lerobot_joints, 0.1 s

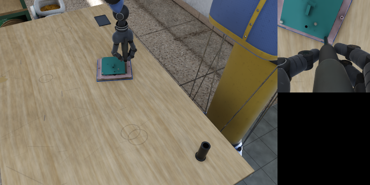R joints 54 67 -73 126 -84 -20 -28, 506 -381 917, -2 1 -100, -99 10 2, 18, tips 0 -17 176, 15 28 177, -15 19 177. Torso joints 860. Base. Camera 911 481 1696, -33 -57 -75, -87 49 1
{"j1.pos": 53.6, "j2.pos": 67.0, "j3.pos": -72.6, "j4.pos": 125.9, "j5.pos": -84.4, "j6.pos": -19.8, "j7.pos": -28.3, "grip.pos": 12, "thumb_x.pos": 0.0, "thumb_y.pos": -16.7, "thumb_z.pos": 175.6, "index_x.pos": 15.2, "index_y.pos": 27.8, "index_z.pos": 177.5, "middle_x.pos": -15.2, "middle_y.pos": 19.2, "middle_z.pos": 177.1, "t1.pos": 859.9, "forward.pos": 0.0, "left.pos": 0.0, "turn_left.pos": 0.0}

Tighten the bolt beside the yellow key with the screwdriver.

{"j1.pos": 55.6, "j2.pos": 67.2, "j3.pos": -74.1, "j4.pos": 126.7, "j5.pos": -84.9, "j6.pos": -19.1, "j7.pos": -27.3, "grip.pos": 2, "thumb_x.pos": 0.0, "thumb_y.pos": 1.5, "thumb_z.pos": 167.5, "index_x.pos": 15.2, "index_y.pos": 17.5, "index_z.pos": 174.8, "middle_x.pos": -15.2, "middle_y.pos": 2.2, "middle_z.pos": 171.0, "t1.pos": 856.1, "forward.pos": 0.0, "left.pos": 0.1, "turn_left.pos": 0.0}
